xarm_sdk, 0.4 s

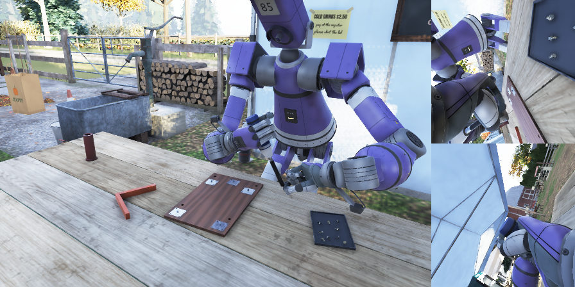R 475 131 287, -54 70 46, 83 54 15, 0, tips 35 66 102, 19 38 67, 5 37 67, -10 34 61. L 486 160 91, 38 -80 -46, 92 38 9, 0, tips 18 -40 106, 19 -53 107, 7 -45 64, -10 -42 57. Base. Camera 1186 430 498, -77 -54 -35, -58 82 0
right.set_servo_cartesian([474.8, 131.2, 287.4, 17.4, -61.0, -72.1])
right.set_gripper_position(0)
right.move_thumb(34.7, 65.6, 101.5)
right.move_index(19.5, 38.2, 67.4)
right.move_middle(5.4, 37.5, 67.0)
right.move_ring(-9.7, 34.2, 61.3)
left.set_servo_cartesian([486.3, 159.9, 91.4, 169.4, 61.9, 103.1])
left.set_gripper_position(0)
left.move_thumb(17.8, -40.4, 105.8)
left.move_index(19.0, -53.2, 107.3)
left.move_middle(6.8, -44.7, 63.8)
left.move_ring(-10.0, -42.3, 57.3)
base.move(0.0, 0.0, 0.0)

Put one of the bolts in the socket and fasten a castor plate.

right.set_servo_cartesian([474.5, 131.4, 288.0, 17.7, -61.2, -72.3])
right.move_thumb(33.7, 68.2, 99.3)
right.move_index(20.7, 45.2, 57.4)
right.move_middle(5.8, 43.5, 58.1)
right.move_ring(-10.5, 44.1, 54.2)
left.set_servo_cartesian([484.1, 158.0, 94.2, 169.4, 61.9, 103.0])
left.move_thumb(17.6, -43.5, 104.2)
left.move_index(19.9, -49.6, 105.4)
left.move_ring(-10.0, -41.5, 57.9)
